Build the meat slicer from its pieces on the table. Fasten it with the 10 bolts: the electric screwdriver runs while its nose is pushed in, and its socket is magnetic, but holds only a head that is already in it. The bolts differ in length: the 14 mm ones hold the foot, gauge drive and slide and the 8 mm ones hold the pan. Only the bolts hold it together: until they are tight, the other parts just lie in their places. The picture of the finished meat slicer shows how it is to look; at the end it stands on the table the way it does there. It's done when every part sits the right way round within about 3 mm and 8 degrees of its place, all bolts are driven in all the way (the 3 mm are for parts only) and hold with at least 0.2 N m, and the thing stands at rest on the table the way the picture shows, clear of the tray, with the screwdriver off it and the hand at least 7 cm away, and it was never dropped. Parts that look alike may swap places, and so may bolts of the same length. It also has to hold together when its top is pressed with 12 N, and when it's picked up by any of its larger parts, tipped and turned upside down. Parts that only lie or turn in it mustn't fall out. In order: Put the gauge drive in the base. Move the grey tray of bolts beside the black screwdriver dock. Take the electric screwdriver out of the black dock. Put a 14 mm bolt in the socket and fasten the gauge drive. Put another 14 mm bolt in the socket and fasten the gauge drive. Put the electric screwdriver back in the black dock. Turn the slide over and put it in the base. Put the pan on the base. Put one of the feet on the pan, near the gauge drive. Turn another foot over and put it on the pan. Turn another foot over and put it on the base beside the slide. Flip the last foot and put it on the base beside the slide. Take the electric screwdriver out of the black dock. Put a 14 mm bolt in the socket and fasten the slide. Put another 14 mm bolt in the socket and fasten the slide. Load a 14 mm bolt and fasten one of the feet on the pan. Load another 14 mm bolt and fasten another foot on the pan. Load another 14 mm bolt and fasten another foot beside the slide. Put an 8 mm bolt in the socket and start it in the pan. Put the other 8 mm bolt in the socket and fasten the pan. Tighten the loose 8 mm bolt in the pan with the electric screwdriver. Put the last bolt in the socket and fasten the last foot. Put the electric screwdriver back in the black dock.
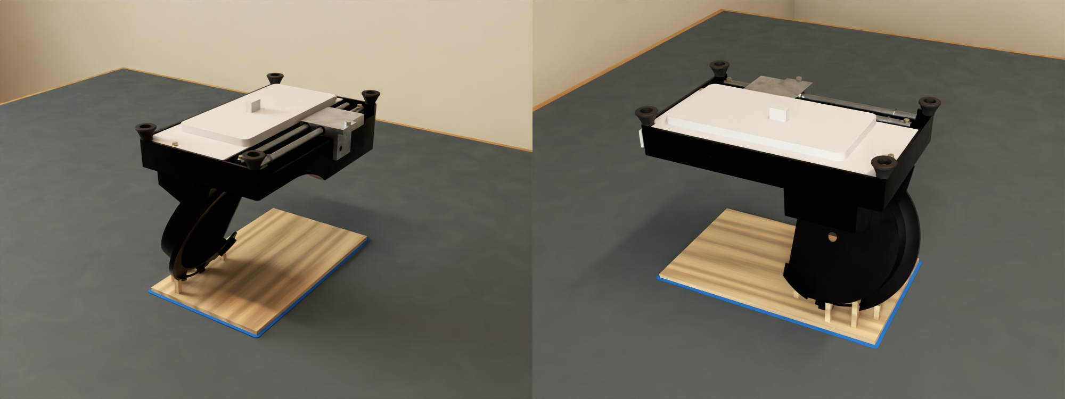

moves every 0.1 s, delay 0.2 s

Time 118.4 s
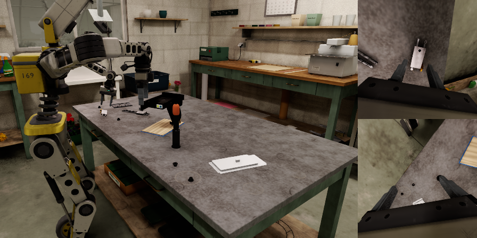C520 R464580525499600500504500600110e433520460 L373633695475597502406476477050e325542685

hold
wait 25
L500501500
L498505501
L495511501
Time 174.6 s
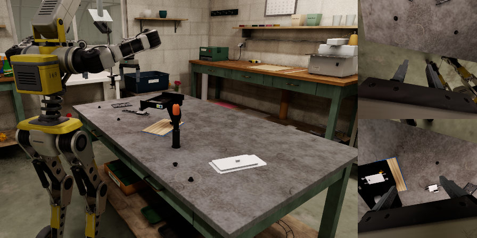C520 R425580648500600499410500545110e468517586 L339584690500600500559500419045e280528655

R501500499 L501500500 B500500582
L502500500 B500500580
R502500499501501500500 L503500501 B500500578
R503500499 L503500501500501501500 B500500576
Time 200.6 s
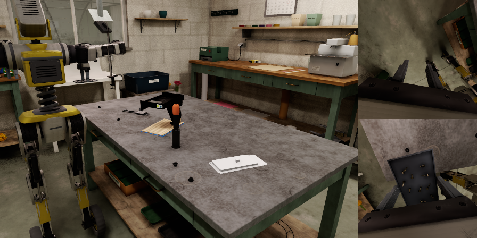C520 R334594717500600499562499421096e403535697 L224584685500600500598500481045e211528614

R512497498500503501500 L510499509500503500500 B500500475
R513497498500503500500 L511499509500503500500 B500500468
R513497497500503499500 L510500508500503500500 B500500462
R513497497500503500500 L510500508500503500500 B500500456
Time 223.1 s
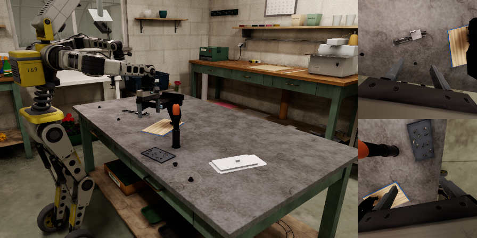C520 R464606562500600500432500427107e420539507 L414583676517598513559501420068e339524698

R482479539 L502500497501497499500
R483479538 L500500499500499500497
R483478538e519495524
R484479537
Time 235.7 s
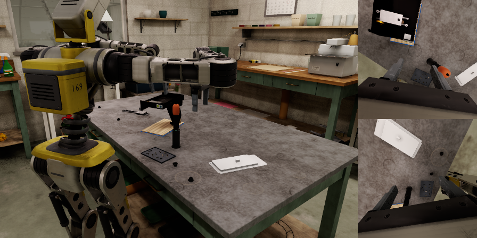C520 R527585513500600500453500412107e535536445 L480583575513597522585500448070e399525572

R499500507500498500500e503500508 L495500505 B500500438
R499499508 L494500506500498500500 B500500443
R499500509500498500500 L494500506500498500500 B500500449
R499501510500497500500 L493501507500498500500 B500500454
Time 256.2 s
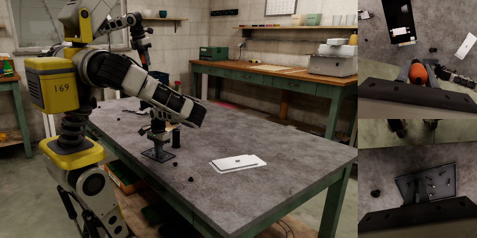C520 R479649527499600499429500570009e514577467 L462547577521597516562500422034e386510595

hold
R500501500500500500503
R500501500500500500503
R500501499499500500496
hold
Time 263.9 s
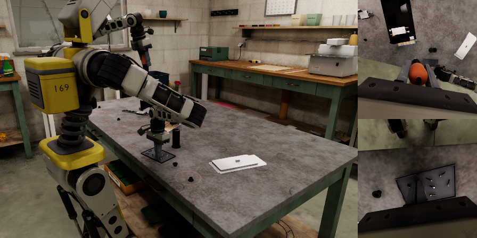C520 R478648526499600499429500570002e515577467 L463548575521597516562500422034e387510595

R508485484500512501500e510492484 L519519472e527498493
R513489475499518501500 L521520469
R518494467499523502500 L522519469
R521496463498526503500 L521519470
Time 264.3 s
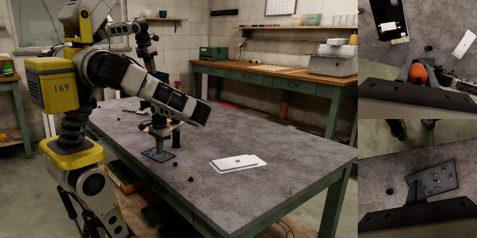C520 R481641521499600499439500579002e518574462 L471557565520597516562500422034e396510593

R521496463498527505500 L520519470
R520494468498526508500 L519519471
R520493475498525510500 L520519471
R516491489499524513500 L519517474500501500500e528503483
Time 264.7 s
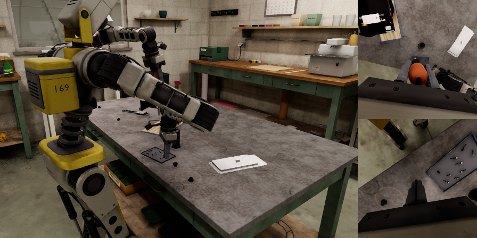C520 R490639505492600498475499597002e522571443 L480566551520597516562500422034e411512588

R512490504500524515500 L517515478
R504491518501522518500 L512510484500500500500
R498492527503520520500 L507506491
R494492531506518521500 L504502496
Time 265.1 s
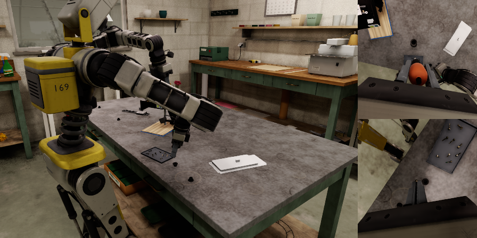C520 R496635503472596504512500599002e522566431 L488573541520597516562500421034e423514581

R491493532507518521500
R491494530509517522500e495511502
R491494529511515523500
R492493527513514522500
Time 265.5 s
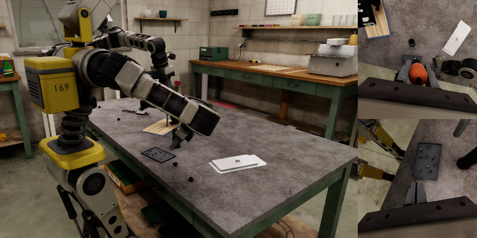C520 R493632517446581523539500592002e521570433 L490574539520597516562500422034e426515579

R492493526514514522500
R493493524515513522500
R494492523517512521500
R496492520516511519500
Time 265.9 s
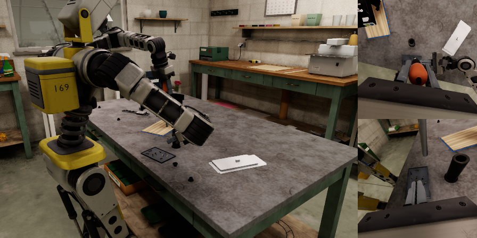C520 R490629529430552550558500581002e516578433 L490574539520597516562500421034e426515579

R496493516514509516500
R497495511510506511500
R498498507507504507500
R499499503
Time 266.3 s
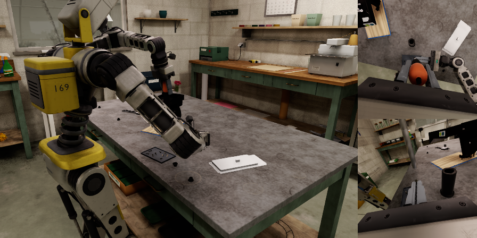C520 R488626537430519569570500571002e507589434 L490574539520597516562500421034e426515579

R499499501501501501500
R500500500
hold
hold
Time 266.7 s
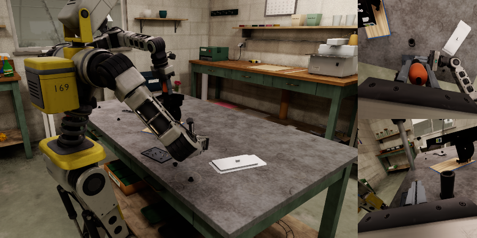C520 R488625538431513572572500569002e504592435 L490574539520597516562500422034e426515579

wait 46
L500501499
L500506499
L500511500
L501513500
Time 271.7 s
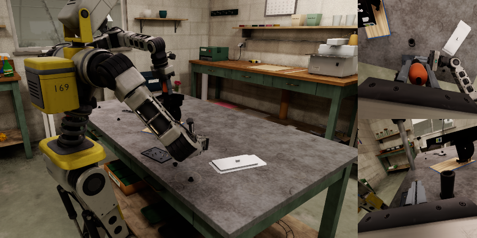C520 R488625538431513572572500569002e504592435 L490575539520597516562500422034e426516579

L501510499
R500499500 L500506499
L499504500
L499503500
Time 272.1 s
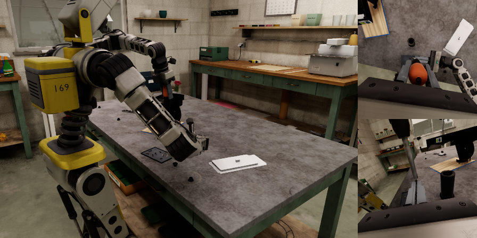C520 R488625538431513572572500569002e504592435 L490580539520597516562500422034e427518579

L500502500
L500503500
hold
hold
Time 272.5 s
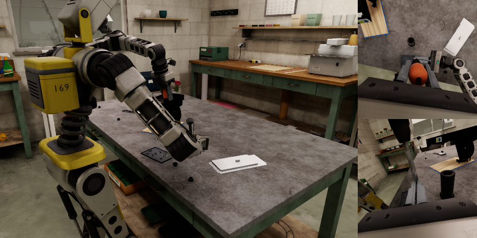C520 R488625538431513572572500569002e504592435 L490581539520597516562500421034e427519579

hold
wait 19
L500502501
hold
L500502502
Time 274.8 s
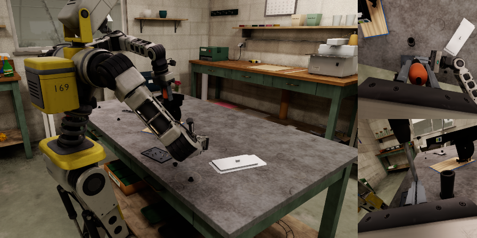C520 R488625538431513572572500569002e504592435 L490581539520597516562500422034e427519579

L499501502
hold
hold
L500502500501503500500
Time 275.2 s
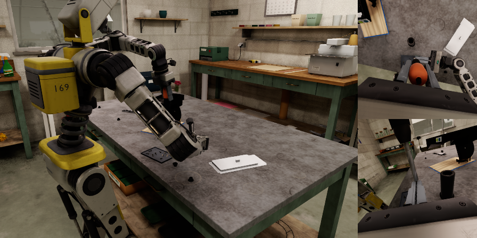C520 R488625538431513572572500569002e504592435 L490581539520597516562500421034e427519579

L500502499501507500500
L500502499501514500500e496500503
L500502499500522500500
L500502499500527500500
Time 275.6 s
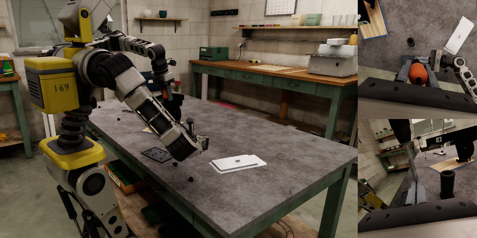C520 R488625538431513572572500569002e504592435 L490581539521597515558500419034e426520580

L500502499500529500500
L500502499500529500500
L500502498501529500500e493504506
L499502498501529500500
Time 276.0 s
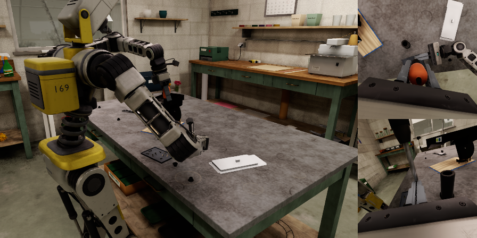C520 R488625538431513572572500569002e505592435 L490582538525597506524500403034e423521583

L499502499500529500500
L499502499500526500500
L499502499500522500500
L500502500500510500500
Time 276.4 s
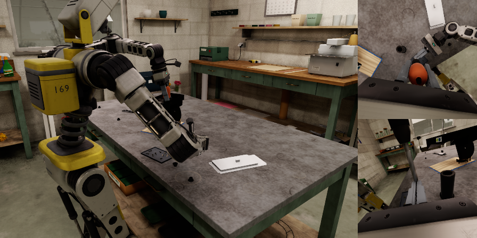C520 R488625538431513572572500569002e505592435 L490582537525597495481500402034e420524586

L500503501500492500500
L500503501501482500500e502493498
L500502501501483500500
L500502501500488500500
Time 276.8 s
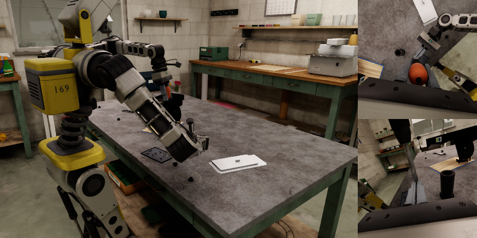C520 R488625538431513572572500569002e505592435 L490582537524597491469499405034e420526586

hold
hold
hold
hold
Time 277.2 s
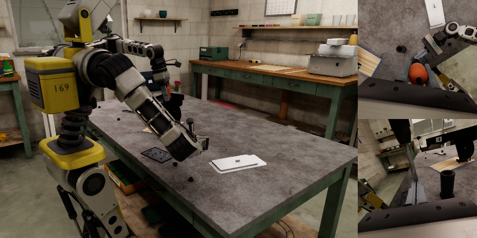C520 R488625538431513572572500569002e504592435 L490582538525597496486500401034e421524585

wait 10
L500502500501498499500
L500502500501495499500
L500501501500490500500
L500501501500481500500
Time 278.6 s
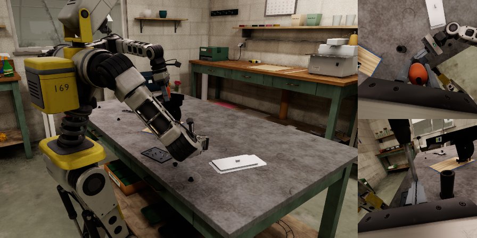C520 R488625538432513572572500569002e504592435 L490582538526597497488500401034e421524585

L500502502500474500500
L500502501500472500500e507493492
L500502501500471499500
L499502501501470499500
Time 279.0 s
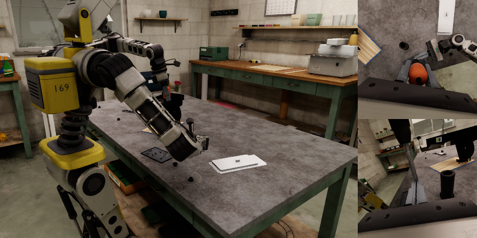C520 R488625538431513571572500569002e504592435 L490582538525597505519500402034e422522584

L499502501500470500500
L499502502500471500500
L499502501500472499500
L499501501500476499500e507496492
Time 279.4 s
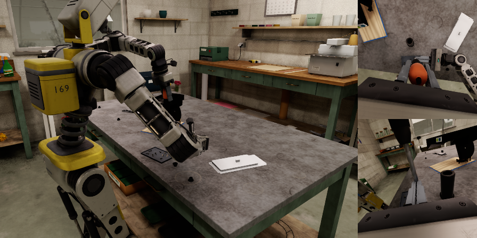C520 R488625538431513571572500569002e505592435 L490582539520597516559501419034e426520580

L499501501500486500500
L500502500500503500500
L501502500500515500500
L501502500500518500500
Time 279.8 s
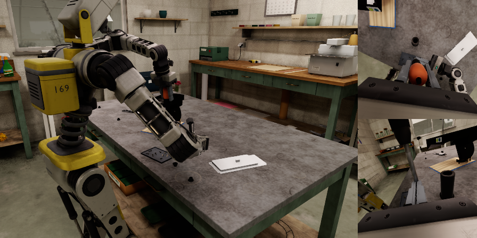C520 R488625538431513572572500569002e505592435 L490582539516597521578501437034e429518576

L501502500500514499500
L500502500500507499500
hold
hold
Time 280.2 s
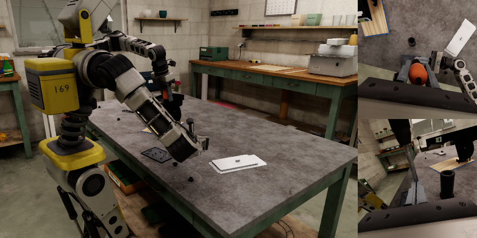C520 R488625538432513572572500569002e505592435 L490582539520597516563500422034e427519579

hold
hold
hold
hold
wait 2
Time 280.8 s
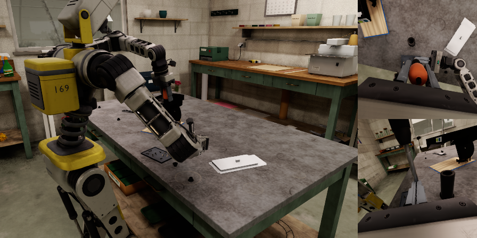C520 R488625538431513572572500569002e505592435 L490582539520597516562500422034e427519579

hold
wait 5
R500499500500500501515
R500499500500500501513
hold
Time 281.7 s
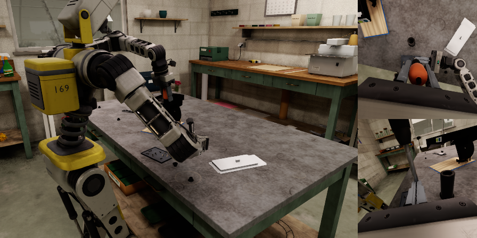C520 R488625538431513572572500569002e505592435 L490582539520597516562500422034e427519579

hold
hold
hold
L500498500
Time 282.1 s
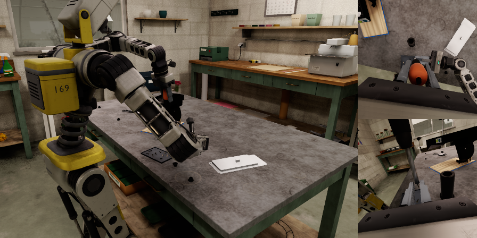C520 R488625538431513572572501569015e505592435 L490583539520597516562500422034e427520579

L500497500
L500495500
L499493500
L499491500
L500489499
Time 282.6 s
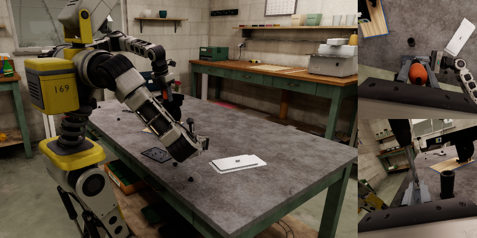C520 R488625538431513572572501569015e505592435 L490582539520597516562500422034e427519579

L500489499
L500490500
L500491501e499493499
hold
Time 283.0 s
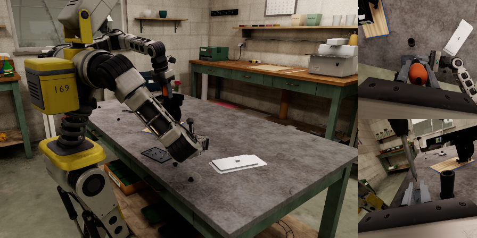C520 R488625538431513572572501569015e505592435 L490578539520597516562500422034e426518579

hold
hold
hold
hold
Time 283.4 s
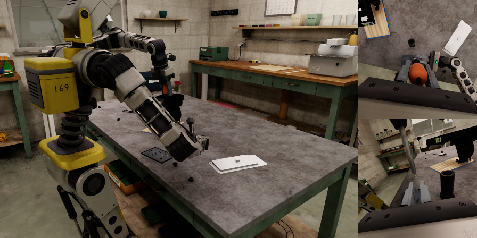C520 R488625538431513572572501569015e504592435 L490576539520597516562500422034e426516579

hold
hold
hold
hold
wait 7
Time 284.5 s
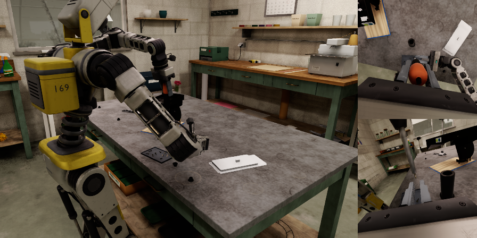C520 R488625538431513572572501569015e504592435 L490576539520597516562500422034e426516579

hold
hold
hold
hold
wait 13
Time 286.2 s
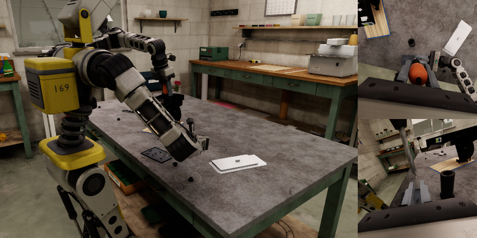C520 R488625538431513572572501569015e504592435 L490576539520597516562500422034e426516579

hold
R499500500500498499500 L499498502
R498500500499495498500 L499496507
R496501499497491496500 L498492515
R495502499495486494500 L497488523
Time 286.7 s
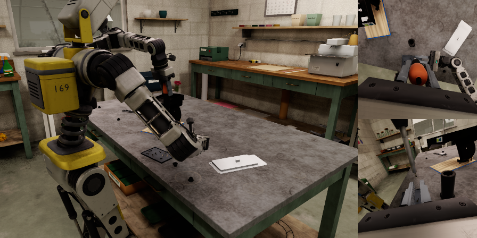C520 R488625538430513570571500571015e505592435 L490576540520597516562500421034e426516579

R494502499494480492500 L496484531
R494502498494476490500 L495480537
R494503497494475488503 L494477540
R494502496495475487500e511482538 L493477540e476493511
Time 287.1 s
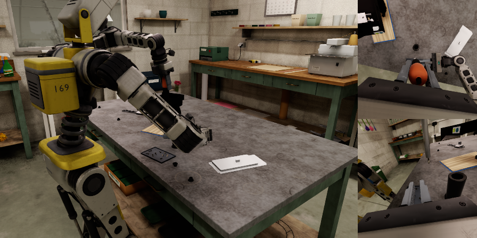C520 R486626538417526549551500586015e509588444 L489570551520597516562500422034e420515583

R495502496496474486497 L493478540
R497502497498474486500 L494478540
R497502497499474487500 L495478540
R497502497500474487500 L495478540
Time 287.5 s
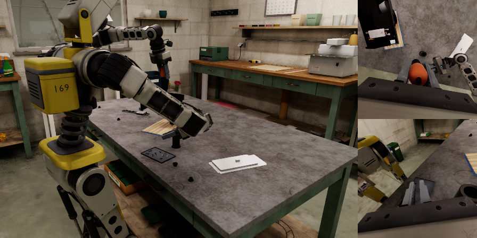C520 R483627536412545513514499599013e513581460 L486561569520597516562500421034e410513589

R497502497501474486500 L495480540
R498502498503474486500 L495483542e489497503
R499502499504474487503 L495489543
R499502500505475488500 L494495544
